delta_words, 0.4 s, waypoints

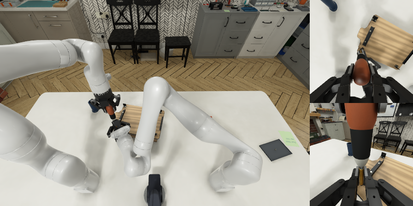R -219 682 410, -49 30 82, 86 0 51, 10. L -225 556 421, 0 100 1, 97 0 23, 34. Camera 1581, 0 77 63, 100 0 0

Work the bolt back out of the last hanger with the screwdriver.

R right 0 close 10 L right 0 tipaway 0 close 34
